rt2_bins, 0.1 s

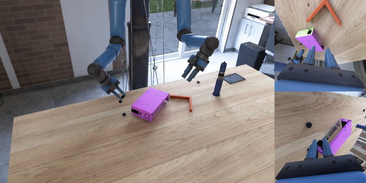R 401 -319 836, 19 59 -79, -18 81 56, 20. L 517 30 948, 4 -60 -80, 99 11 -3, 34. Base. Camera 1356 -606 1547, -77 31 -56, 37 93 0

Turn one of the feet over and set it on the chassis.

0 130 134 132 146 127 118 255 124 110 124 123 130 113 163 128 128 128
